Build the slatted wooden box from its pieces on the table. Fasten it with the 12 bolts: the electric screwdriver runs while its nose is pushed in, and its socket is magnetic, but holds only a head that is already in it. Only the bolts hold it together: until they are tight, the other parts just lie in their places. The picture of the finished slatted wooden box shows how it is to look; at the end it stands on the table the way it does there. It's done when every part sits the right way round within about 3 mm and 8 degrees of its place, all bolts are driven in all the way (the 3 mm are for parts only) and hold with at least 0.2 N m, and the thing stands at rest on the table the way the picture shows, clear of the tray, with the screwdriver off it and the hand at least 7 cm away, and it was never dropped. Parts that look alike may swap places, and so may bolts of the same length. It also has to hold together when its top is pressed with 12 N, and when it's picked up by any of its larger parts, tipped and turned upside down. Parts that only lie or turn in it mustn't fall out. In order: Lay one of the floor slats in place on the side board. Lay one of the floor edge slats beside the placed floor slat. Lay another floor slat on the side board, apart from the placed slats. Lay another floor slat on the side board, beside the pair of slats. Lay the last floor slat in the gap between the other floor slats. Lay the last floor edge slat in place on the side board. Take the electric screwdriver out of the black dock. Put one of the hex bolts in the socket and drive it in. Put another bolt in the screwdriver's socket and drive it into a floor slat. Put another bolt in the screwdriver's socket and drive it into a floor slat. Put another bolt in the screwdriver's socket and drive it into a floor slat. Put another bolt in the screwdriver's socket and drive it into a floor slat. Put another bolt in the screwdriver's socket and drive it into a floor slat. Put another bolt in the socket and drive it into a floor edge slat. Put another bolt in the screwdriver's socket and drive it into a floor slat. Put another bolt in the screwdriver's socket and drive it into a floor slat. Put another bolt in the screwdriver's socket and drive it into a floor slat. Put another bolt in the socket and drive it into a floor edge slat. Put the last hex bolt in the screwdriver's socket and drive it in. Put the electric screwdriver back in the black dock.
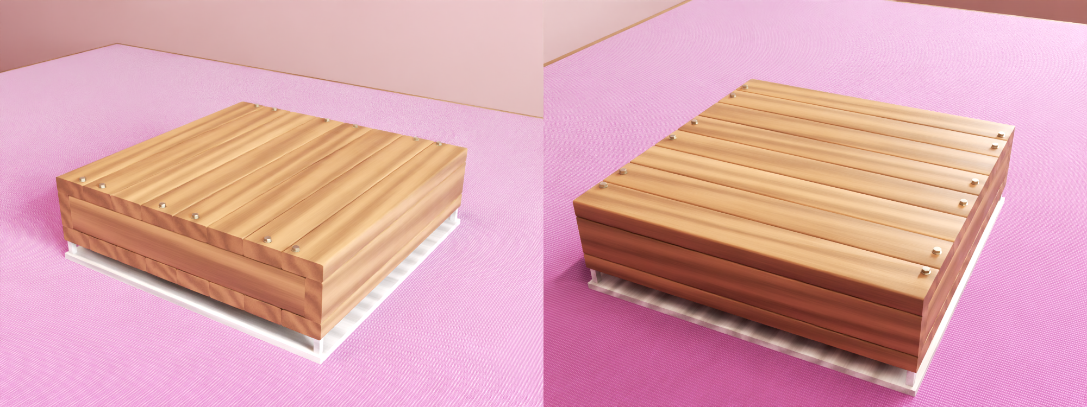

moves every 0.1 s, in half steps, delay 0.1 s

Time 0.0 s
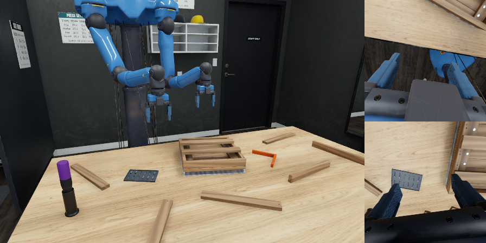C518 R469582505500600500595500533094e410530559 L534582581500600499405500468094e474549629

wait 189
B500502499
B499507497
B497513494
B496518491
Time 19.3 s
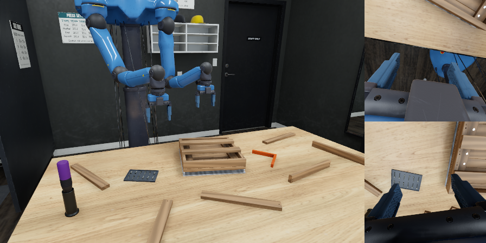C518 R470583506500600500595500531094e412530560 L536582581501600500405501469094e477549630

B496523489
B495528487
B494532485
B494535483
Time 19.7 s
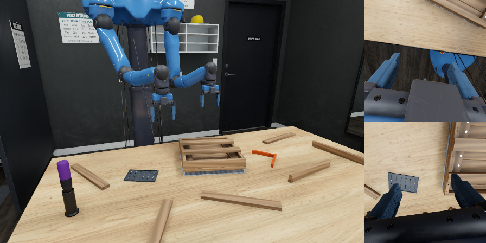C518 R476582510500600500596500528094e420530566 L544582583500600499404500472094e487549633

B494539481
B493543479
B492546478
B491548477
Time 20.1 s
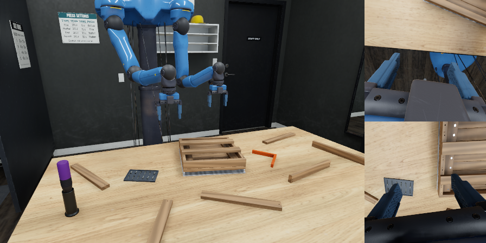C518 R484582515500600500598500522094e432530575 L557582583500600499402500478094e504549637

B491550476
B492551476
B492551475
B491550475
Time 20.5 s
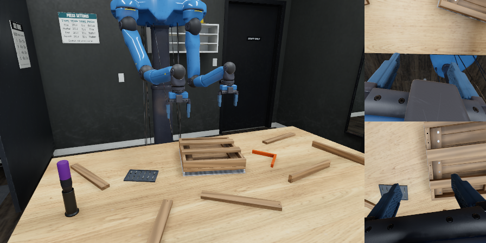C518 R497582521500600500599500513094e448530584 L576582584500600499401500487094e524549641

B491550476
B492549477
B492548477
L500500500 B492545478
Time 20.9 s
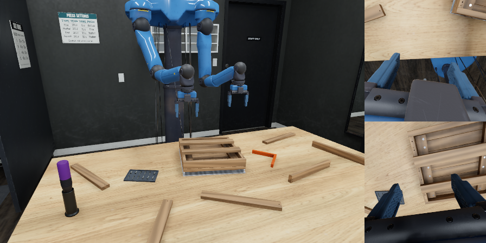C518 R507582525500600500600500507094e464530592 L589582582500600499400500493094e544549643

B493542480
B494539481
B494535483
B494531485
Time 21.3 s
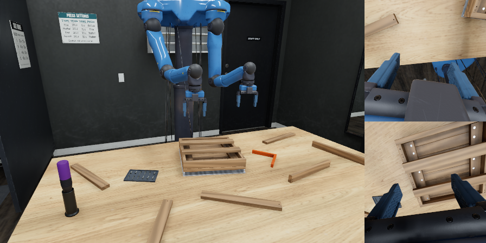C518 R516582528500600500600500501094e477530598 L602583580500600499400500499094e560549644

B495526487
B496522489
B497516492
B498511495
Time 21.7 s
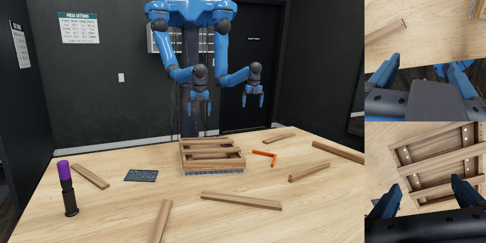C518 R521582530500600500600500498094e485530600 L609583579500600499400500502094e569549644

B499506498
hold
hold
hold
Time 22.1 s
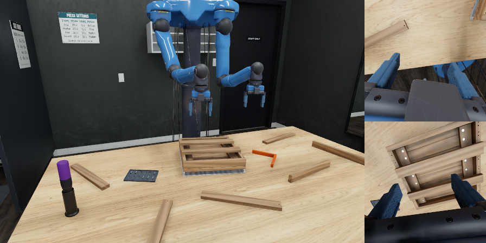C518 R522583530500600500600500497094e486530601 L609582579500600499400500503094e570549644

hold
hold
hold
hold
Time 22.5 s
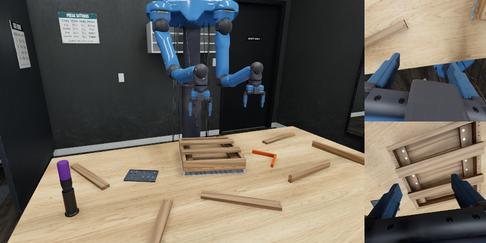C518 R522582530500600500600500497094e486530601 L610582579500600499400500503094e570549644

hold
hold
hold
hold
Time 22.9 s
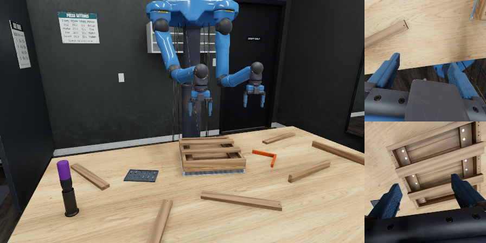C518 R522582530500600500600500497094e486530601 L609582579500600499400500503094e570549644

hold
hold
hold
hold
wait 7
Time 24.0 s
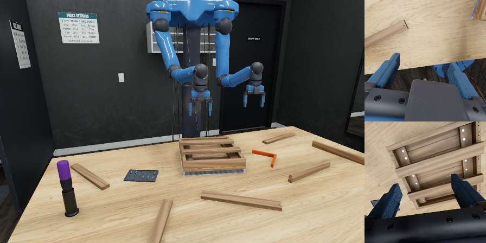C518 R522582530500600500600500497094e486530601 L609582579500600499400500503094e570549644

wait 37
L500500500500500500468
L504504501500504500500
L510512503500508500500
L525524504500516500500
L541538507500524500500
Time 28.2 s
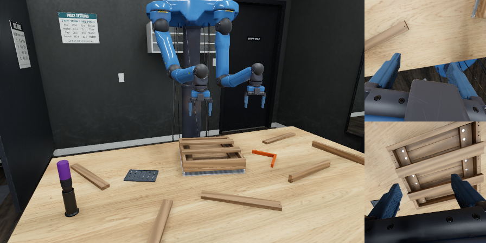C518 R522582530500600500600500497094e486530601 L612585579500600499400500510077e571549644

L552552509500532500500
L559562506500540500500
L565568506500544500500
L567570510501544498500
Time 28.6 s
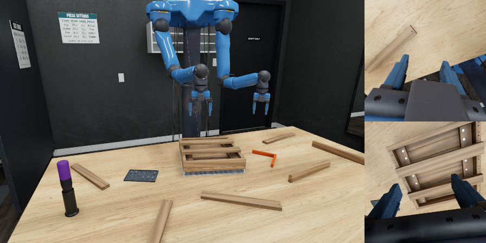C518 R522582530500600500600500497094e486530601 L625599581499600500407499537062e574549641

L565570511500542497500
L564570513498542499500
L564570513498544499500
L562568512500544497500
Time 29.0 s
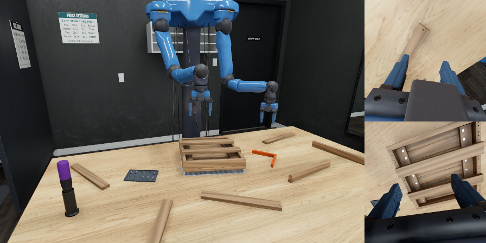C518 R522582530500600500600500497094e486530601 L639615583499600500424500565062e581548636

L558564508501540498500
L553556507501536498500
L542542505498528499500
L526526503498518499500
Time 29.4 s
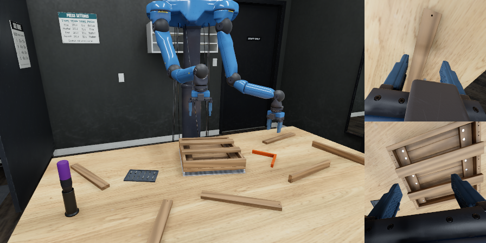C518 R522583530500600500600500497094e486530601 L651628585500600500445500583062e590545631

L513512503501510498500
hold
L500498500
hold
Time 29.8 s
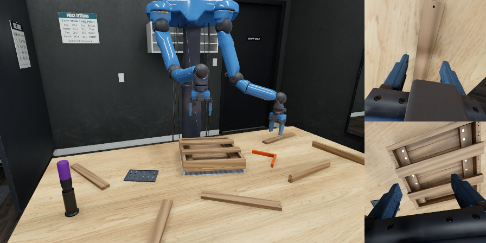C518 R522582530500600500600500497094e486530601 L652629585500600501448499586062e592544630

hold
hold
hold
hold
hold
hold
hold
L500500500
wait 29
L505502504
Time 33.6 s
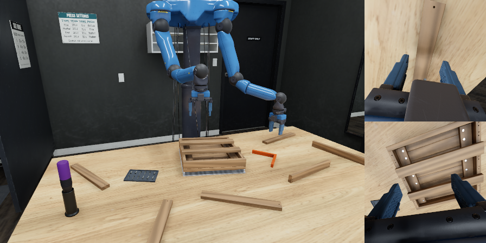C518 R522582530500600500600500497094e486530601 L652629585500600501448499586062e592544630

L512506507
L526510513
L539516521497500500500
L540522524
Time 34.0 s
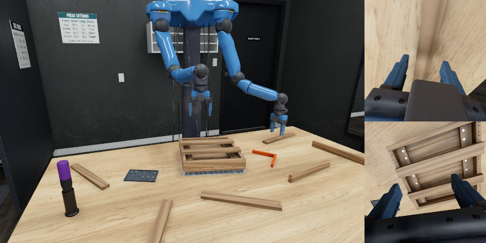C518 R522582530500600500600500497094e486530601 L658632588500600500448500586062e596543629

L532526521
L523528513
L511526506
L502520501
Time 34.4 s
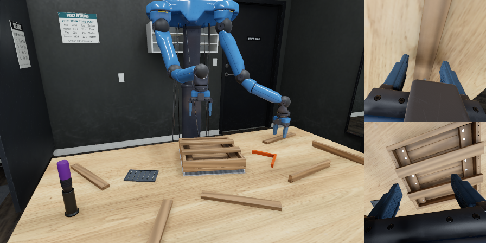C518 R522582530500600500600500497094e486530601 L663638591500600500448500586062e603540627

L500514500
L501506498
L500502500
hold
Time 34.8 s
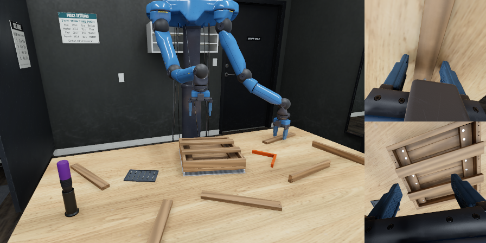C518 R522582530500600500600500497094e486530601 L663640591500600500448500586062e605539626

hold
L500500500500500500460
L500500500500500500460
L500500500500500500460
L500500500500500500460
L500498500500500500460
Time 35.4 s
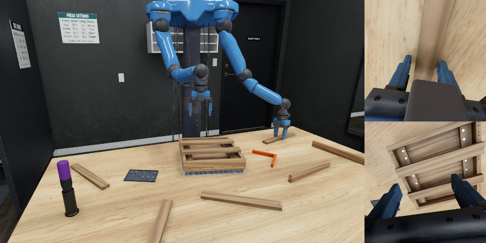C518 R522582530500600500600500497094e486530601 L663640591500600500448500586038e605539626

L500498500500500500490
L500498500500500500490
L500498500500500500490
hold
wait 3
